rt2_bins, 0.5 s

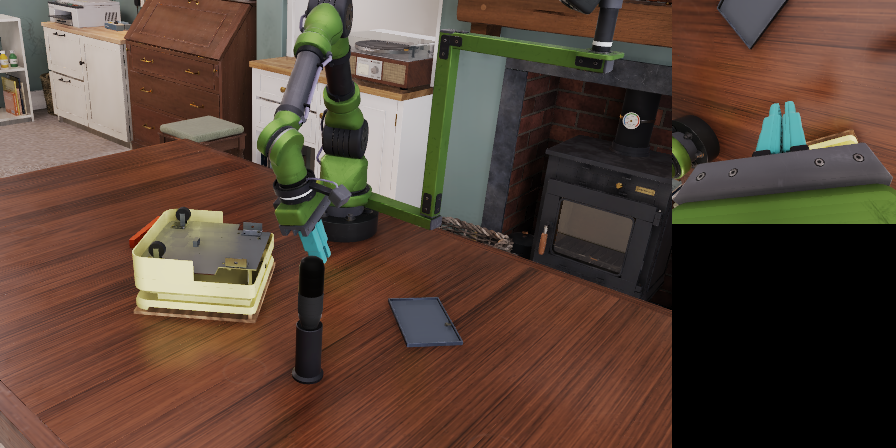R 310 211 874, -33 12 -94, 91 30 -29, 6. Camera 1057 870 1362, -70 -59 -40, -66 75 5

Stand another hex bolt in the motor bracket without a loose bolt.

0 137 66 141 101 102 67 255
